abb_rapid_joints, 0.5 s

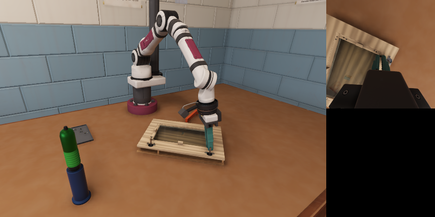R joints 1 52 80 0 51 -89, 505 25 47, 9 15 -98, 91 -42 2, 6. Camera 873 -397 426, -78 48 -40, 52 86 2
MoveAbsJ [1.4,52.0,79.7,-0.5,51.3,-89.2], vmax, fine, tool0;
g_MoveTo 6.1;

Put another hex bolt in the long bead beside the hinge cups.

MoveAbsJ [1.4,52.1,79.7,-0.4,51.2,-89.2], vmax, fine, tool0;
g_MoveTo 21.1;
